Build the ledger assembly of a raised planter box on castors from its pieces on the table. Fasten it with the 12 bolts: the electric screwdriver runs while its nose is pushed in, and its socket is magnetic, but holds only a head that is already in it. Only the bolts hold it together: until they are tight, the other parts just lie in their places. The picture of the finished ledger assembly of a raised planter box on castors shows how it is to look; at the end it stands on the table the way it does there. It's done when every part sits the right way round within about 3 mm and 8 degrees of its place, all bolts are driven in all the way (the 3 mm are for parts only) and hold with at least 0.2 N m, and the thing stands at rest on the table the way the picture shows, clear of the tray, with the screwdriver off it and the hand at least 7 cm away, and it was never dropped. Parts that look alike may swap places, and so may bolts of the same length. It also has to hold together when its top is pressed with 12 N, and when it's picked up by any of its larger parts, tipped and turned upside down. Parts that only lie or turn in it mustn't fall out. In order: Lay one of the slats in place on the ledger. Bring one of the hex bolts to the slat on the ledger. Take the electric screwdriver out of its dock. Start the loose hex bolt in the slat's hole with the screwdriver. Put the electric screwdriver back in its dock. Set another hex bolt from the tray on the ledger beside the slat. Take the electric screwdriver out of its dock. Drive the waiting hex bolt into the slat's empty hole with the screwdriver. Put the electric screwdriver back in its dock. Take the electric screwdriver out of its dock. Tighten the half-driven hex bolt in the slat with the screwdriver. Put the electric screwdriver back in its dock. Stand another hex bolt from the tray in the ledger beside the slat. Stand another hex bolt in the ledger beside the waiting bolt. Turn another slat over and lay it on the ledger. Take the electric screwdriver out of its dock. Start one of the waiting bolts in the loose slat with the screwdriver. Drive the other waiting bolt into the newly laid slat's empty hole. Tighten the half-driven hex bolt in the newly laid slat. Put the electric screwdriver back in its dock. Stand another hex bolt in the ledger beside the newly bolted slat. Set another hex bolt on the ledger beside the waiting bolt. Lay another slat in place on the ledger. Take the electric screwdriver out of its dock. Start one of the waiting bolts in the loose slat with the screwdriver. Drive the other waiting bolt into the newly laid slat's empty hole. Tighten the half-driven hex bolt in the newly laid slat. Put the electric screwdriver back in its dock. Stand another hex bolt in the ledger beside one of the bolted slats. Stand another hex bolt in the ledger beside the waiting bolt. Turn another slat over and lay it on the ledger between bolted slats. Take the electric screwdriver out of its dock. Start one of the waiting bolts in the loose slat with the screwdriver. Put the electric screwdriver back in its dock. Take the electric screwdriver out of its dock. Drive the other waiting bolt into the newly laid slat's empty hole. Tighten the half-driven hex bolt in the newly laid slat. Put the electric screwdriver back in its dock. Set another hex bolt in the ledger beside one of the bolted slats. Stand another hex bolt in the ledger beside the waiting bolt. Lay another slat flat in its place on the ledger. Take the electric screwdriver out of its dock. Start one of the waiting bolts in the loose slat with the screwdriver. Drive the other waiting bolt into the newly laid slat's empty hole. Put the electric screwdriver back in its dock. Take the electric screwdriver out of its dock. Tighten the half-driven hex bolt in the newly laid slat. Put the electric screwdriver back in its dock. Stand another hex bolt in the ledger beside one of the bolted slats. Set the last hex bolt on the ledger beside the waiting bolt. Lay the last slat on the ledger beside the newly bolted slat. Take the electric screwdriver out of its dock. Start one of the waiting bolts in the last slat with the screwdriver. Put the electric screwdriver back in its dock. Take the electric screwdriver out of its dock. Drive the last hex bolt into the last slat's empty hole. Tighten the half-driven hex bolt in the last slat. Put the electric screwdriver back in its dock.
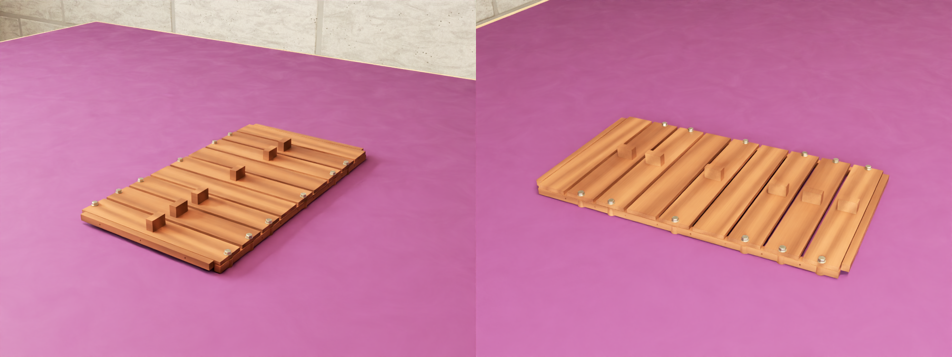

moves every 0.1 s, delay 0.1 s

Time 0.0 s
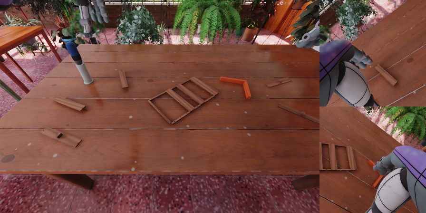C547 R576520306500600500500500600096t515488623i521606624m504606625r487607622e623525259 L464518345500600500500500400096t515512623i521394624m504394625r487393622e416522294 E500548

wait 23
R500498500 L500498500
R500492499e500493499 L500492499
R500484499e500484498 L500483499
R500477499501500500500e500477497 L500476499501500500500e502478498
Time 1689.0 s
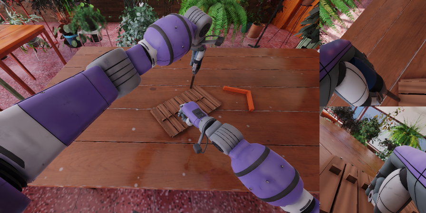C550 R526609337474584548460446574000t521544581i518547624m506544574r490540566e593583236 L545578383498600496456496410027t515473623i520429625m504431624r488432622e477540315 E517550

L500499500i500519494
hold
hold
Lt504470488
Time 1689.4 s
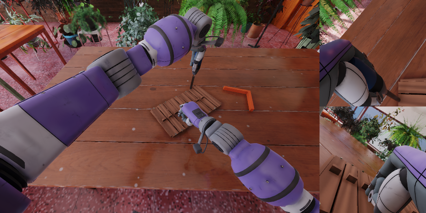C550 R526609337474584548460446574000t521544581i518547624m506544574r490540566e594583236 L545579383498600496456496410027t514473623i521430625m504431624r488432622e478540315 E517550

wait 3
L500499499
L500501499
L499503500
L499505500
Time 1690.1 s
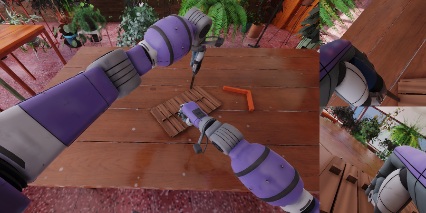C550 R526609337474584548460446574000t521544581i518547624m506544574r490540566e594583237 L545579383498600496456496410027t514473623i521430625m504431624r488432622e477540315 E517550

L500506500
hold
hold
L499505499
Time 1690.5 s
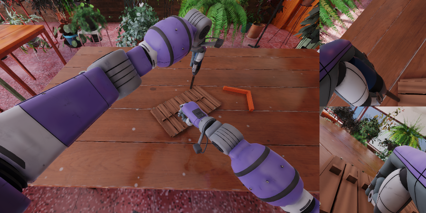C550 R526609337475584548460446574000t521544581i518547624m506544574r490540566e594583237 L545579383499600496456496410027t514473623i521430625m504432624r488432622e478541315 E517550

hold
Lt505470488
L500505500
hold
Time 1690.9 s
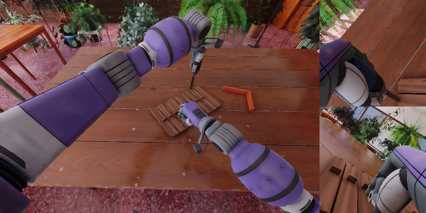C550 R526609337474584548460446574000t521544581i518547624m506544574r490540566e594583237 L545580383499600497456496410027t515473623i521430625m504432624r488432622e477541315 E517550

hold
hold
hold
hold
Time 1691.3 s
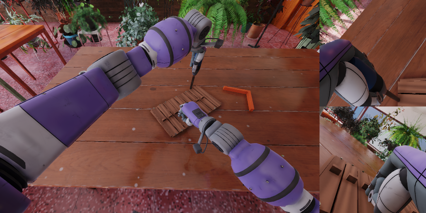C550 R526609337475584548460446574000t521544581i518547624m506544574r490540566e594583237 L545580383498600497456496410027t515473623i521430625m504432624r488432622e477541315 E517550

hold
R500502500
R500504500
R500507500
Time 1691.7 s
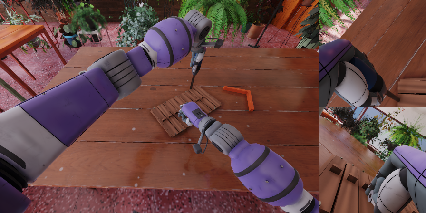C550 R526609337475584548460445574000t521544581i518547624m506544574r490540566e594583237 L545580383498600497456496410027t515473623i521430625m504432624r488432622e477541315 E517550

R500509501
R500508500
hold
Ri499501500
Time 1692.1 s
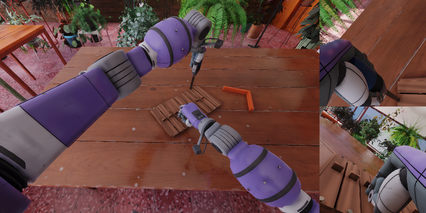C550 R526610337474583549460445573000t521544581i517548624m506544574r490540566e593583236 L545580383498600497456496410027t515473623i521430625m504432624r488432622e477541316 E517550

hold
hold
Ri499502501
hold
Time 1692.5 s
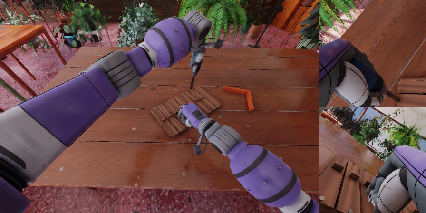C550 R526610337474583549460445573000t521544581i517547624m506544574r490540566e593584236 L545580383498600497456496410027t515473623i521430625m504432624r488432622e477541316 E517550

L499506500
L499508500
Ri500499500 L499509500
L500509500
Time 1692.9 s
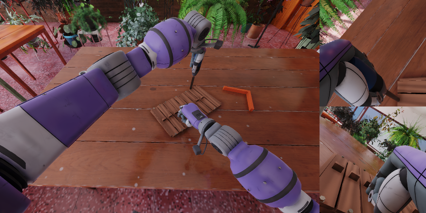C550 R526610337474583549460445573000t521544581i517549625m506544574r490540566e593584236 L545580383499600497456497410027t515473623i521430625m504432624r488432622e477541316 E517550

L500510501m501506498
L499510500
L499511500
hold
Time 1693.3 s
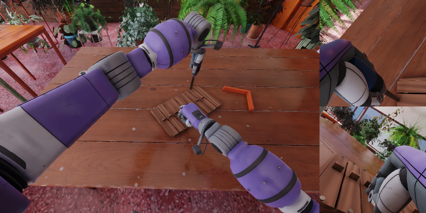C550 R526610337474583549460445573000t521544581i517548625m506544574r490540566e593584236 L545581383499600497456497410027t515473623i521430625m504432624r488432622e477542316 E517550

L499512500
hold
L499512500
hold
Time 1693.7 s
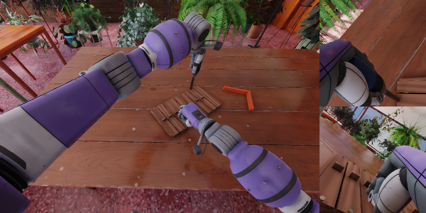C550 R526610337474583549460445573000t521544581i517548625m506544574r490540566e593584236 L545581383499600497456497410027t515473623i521430625m504432624r488432622e477542316 E517550

L499512500
L499513500
hold
Ri500499499
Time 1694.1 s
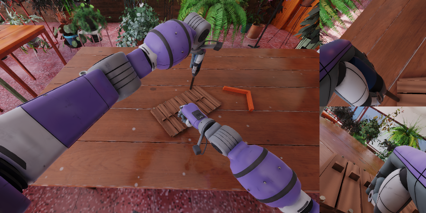C550 R526610337474583549460445573000t521544581i517548625m506544574r490540566e593584236 L545581383499600497456497410027t515473623i521430625m504432624r488432622e477542316 E517550

hold
hold
hold
hold
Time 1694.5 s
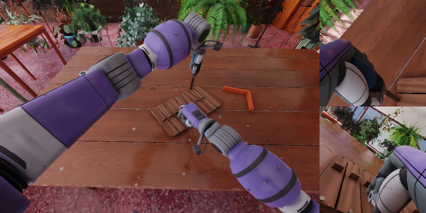C550 R526610337474583549460445573000t521544581i517547624m506544574r490540566e593584236 L545581383499600497456497410027t515473623i521430625m504432624r488432622e477542316 E517550

hold
L500512500t494470488m500502499
Lt492470488
Lt498470488m500504499
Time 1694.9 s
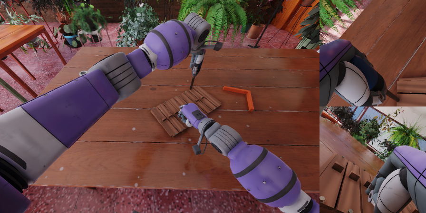C550 R526610337474583549460445573000t521544581i517547624m506544574r490540566e593584236 L545581383499600497456497410027t519473623i520430625m504433624r488432622e477542316 E517550

hold
Ri500501500 L498513500
hold
Lt503470488i500518495m500506498
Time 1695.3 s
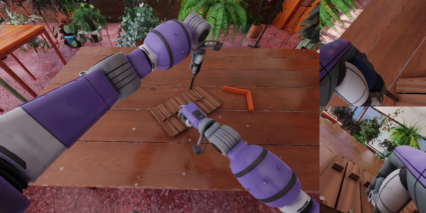C550 R526610337474583549460445573000t521544581i517547624m506544574r490540566e593584237 L545581383499600497456497410027t515473623i520430625m504432624r488432622e477542316 E517550

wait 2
Ri500502500
hold
Ri499503500
Ri499503500
Ri499504501
L499512501
Ri499504501 L499507501
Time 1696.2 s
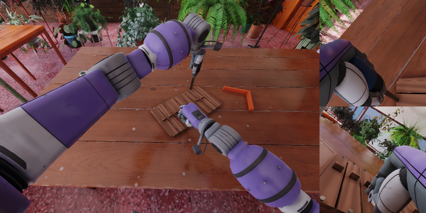C550 R526610337474583549460445573000t521544581i517548625m506544574r490540566e593584237 L545581383499600497455497410027t515473623i520430625m504432624r488432622e477542316 E517550

Ri499505501 L498500501
L493499501500500496500
Ri499506501 L486501500500500490500
Ri499507501 L480504500500500485500
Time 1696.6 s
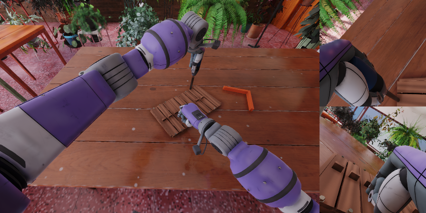C550 R526610337474583549460445573000t521544581i517549625m506544574r490540566e593584236 L543580383503600497455499410027t516473623i521430625m504432624r488432622e475543316 E517550

L477506500500500482500
L475508499500500481500
Ri499507501 L477510499501501482500
L479511499501500483500
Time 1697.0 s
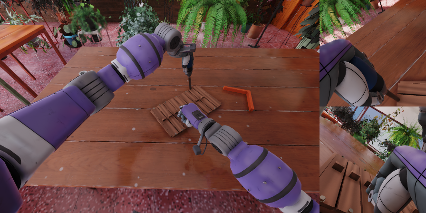C550 R526610337474583549460445573000t521544581i517549625m506544574r490540566e593583236 L536581382526597498456510411027t516473623i521430625m504432624r488432622e457554315 E517550

L481510499500500485500
L489505500499500491500
L496499501
R500503501 L505492501499501504500
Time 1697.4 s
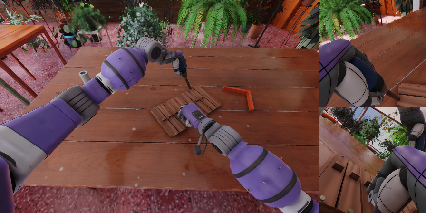C550 R526610337474583549460445573000t521544581i517550625m506544574r490540566e593583236 L529584382545589499460520411027t516473623i521430625m504432624r488432622e445563310 E517550

R500499501i499506501 L512486502499501510500
R500496501 L519481504499500515500
R501494501 L521477506499499518500
R501495500i500499500 L522481504500500519500
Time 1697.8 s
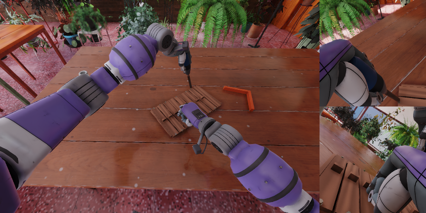C550 R526609337475584548460446574000t521544581i517552626m506544574r490540566e593583236 L535578383531595497457511411027t515473623i521430625m504432624r488432622e452556313 E517550

Ri500497499 L522488502500500519500
L521494501499500518500t504470488
Ri500498499 L519496501499500515500
L512498500500500510500
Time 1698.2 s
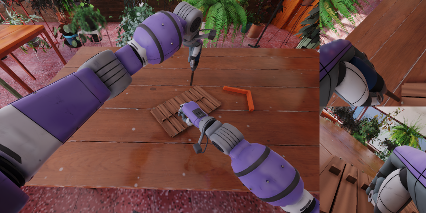C550 R526608337475584548460446574000t521544581i517548625m506544574r490540566e594583236 L542574384504600496455498411027t515473623i521430625m504432624r488432622e471542317 E517550

Ri500499500 L504499500
Ri500498500
Ri500499500
Ri500501500
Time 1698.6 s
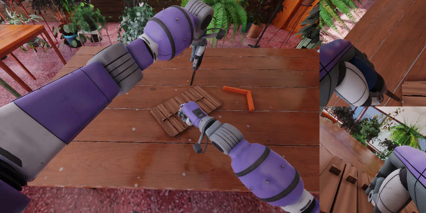C550 R526608337475584548460446574000t521544581i517547624m506544574r490540566e594583236 L544574384498600496456496411027t516473623i521430625m504432624r488432622e479537316 E517550

Ri500501500
hold
L501498498
Ri500502501 L503494495
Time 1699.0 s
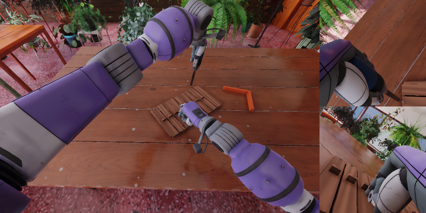C550 R526608337474584548460446574000t521544581i518546624m506544574r490540566e594583236 L544574384498600496456496411027t516473623i521430625m504432624r488432622e478537316 E517550

L507492489
L515495479
L521500470e501506498
L524501467
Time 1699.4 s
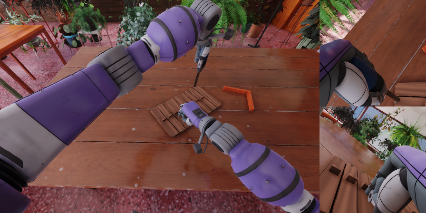C550 R526608337475584548460446574000t521544581i518547624m506544574r490540566e594583236 L548572379498600496456496411027t516473623i521430625m504432624r488432622e478538315 E517550

L524501465499500499500
L525501464
L525500465
L524500468
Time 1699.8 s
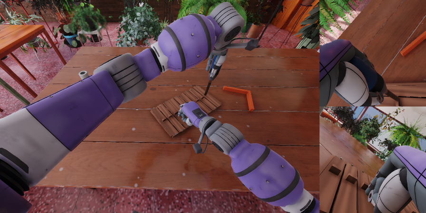C550 R526609337475584548460446574000t521544581i518548624m506544574r490540566e594583236 L560573363500600496456496411027t516473623i521430625m504432624r488432622e481542314 E517550

L520501472e511501495
L515501477e507496498
L510499484e503494500
L505498493
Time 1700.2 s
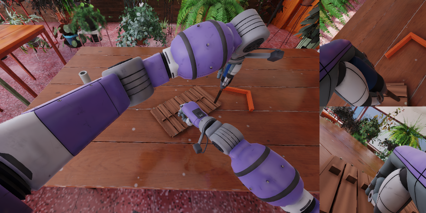C550 R526609337474584548460446574000t521544581i518548624m506544574r490540566e594583236 L567573352499600496456496411027t516473623i521430625m504432624r488432622e485543312 E517550

hold
L500499500
hold
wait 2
R500501500 L499502498
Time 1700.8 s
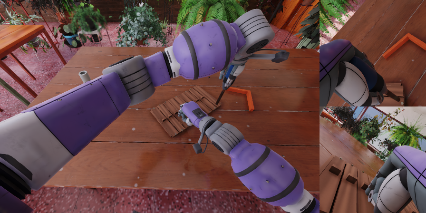C550 R526608337474584548460446574000t521544581i518548624m506544574r490540566e594583236 L568573350499600495455496411027t516473623i521430625m504432624r488432622e486541312 E517550

R500503500 L499507496
R499507499 L499509495
R499511499 L499509496
R499509499 L499505499
